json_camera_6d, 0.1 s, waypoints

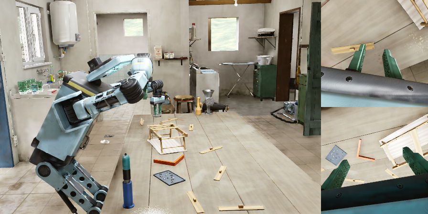R -88 -65 1766, 3 98 20, -1 -20 98, 110. L -19 43 2254, 3 98 20, -68 16 -71, 36. Base. Camera 1416, -3 -98 -20
{"right": {"position": [-0.088, -0.065, 1.766], "rotation": [-0.999, 0.035, 0.002, -0.005, -0.196, 0.981], "gripper": 0.110}, "left": {"position": [-0.019, 0.043, 2.254], "rotation": [0.730, 0.114, -0.674, -0.683, 0.162, -0.712], "gripper": 0.036}, "base": [0.000, 0.000, 0.000]}

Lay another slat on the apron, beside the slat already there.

{"right": {"position": [-0.088, -0.065, 1.766], "rotation": [-0.999, 0.035, 0.002, -0.005, -0.195, 0.981], "gripper": 0.110}, "left": {"position": [-0.027, 0.053, 2.285], "rotation": [0.782, 0.104, -0.614, -0.623, 0.169, -0.764], "gripper": 0.039}, "base": [0.000, 0.000, 0.000]}
